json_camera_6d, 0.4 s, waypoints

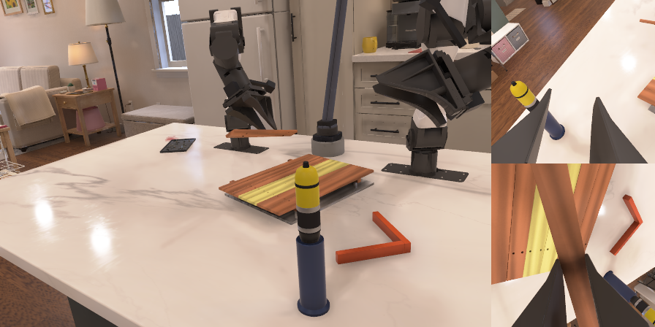R 56 -83 984, 44 88 -19, 74 -47 -47, 23. L 213 -127 649, -92 39 10, 17 17 97, 40. Camera 411, -10 -94 -32
{"right": {"position": [0.056, -0.083, 0.984], "rotation": [0.503, -0.068, 0.861, 0.743, -0.474, -0.472], "gripper": 0.023}, "left": {"position": [0.213, -0.127, 0.649], "rotation": [-0.359, -0.907, 0.219, 0.174, 0.165, 0.971], "gripper": 0.040}}

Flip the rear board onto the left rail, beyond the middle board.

{"right": {"position": [0.063, -0.056, 1.046], "rotation": [0.664, -0.245, 0.706, 0.695, -0.148, -0.704], "gripper": 0.020}, "left": {"position": [0.213, -0.127, 0.649], "rotation": [-0.358, -0.908, 0.218, 0.176, 0.164, 0.971], "gripper": 0.040}}
